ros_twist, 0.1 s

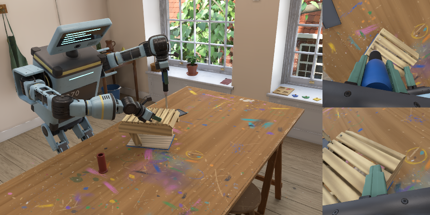R 622 120 187, 28 75 -60, 93 -36 0, 0. L 563 272 351, 7 8 -99, 71 -70 0, 36. Base. Camera 1536 -932 868, -59 70 -40, 78 63 -6

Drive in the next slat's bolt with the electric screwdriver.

right_twist: {linear: {x: 0.000, y: 0.000, z: 0.000}, angular: {x: 0.00, y: 0.00, z: 0.00}}
right_gripper: {position: 0.000}
left_twist: {linear: {x: 0.000, y: 0.000, z: 0.000}, angular: {x: 0.00, y: 0.00, z: 0.00}}
left_gripper: {position: 0.026}
cmd_vel: {linear: {x: 0.000, y: 0.000}, angular: {z: 0.00}}
